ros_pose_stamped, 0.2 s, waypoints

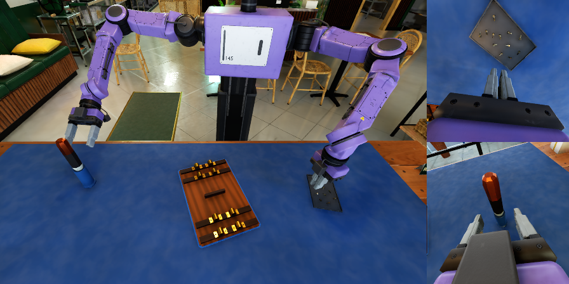R 526 -558 160, 87 1 -50, 1 -100 0, 70. L 554 273 79, 0 0 -100, 91 41 0, 9. Base. Camera 989 -58 634, -74 -5 -68, -9 100 2
right_pose: {position: {x: 0.5257, y: -0.5582, z: 0.1604}, orientation: {x: -0.866, y: -0.006, z: -0.501, w: 0.002}}
right_gripper: {position: 0.0696}
left_pose: {position: {x: 0.5544, y: 0.2731, z: 0.0794}, orientation: {x: -0.541, y: -0.841, z: 0.000, w: 0.001}}
left_gripper: {position: 0.0092}
base: {forward: 0.0000, left: 0.0000, turn_left: 0.000}

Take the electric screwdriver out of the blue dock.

right_pose: {position: {x: 0.5261, y: -0.5612, z: 0.1582}, orientation: {x: -0.866, y: -0.005, z: -0.501, w: 0.002}}
right_gripper: {position: 0.0616}
left_pose: {position: {x: 0.5545, y: 0.2728, z: 0.0795}, orientation: {x: -0.541, y: -0.841, z: 0.000, w: 0.001}}
left_gripper: {position: 0.0096}
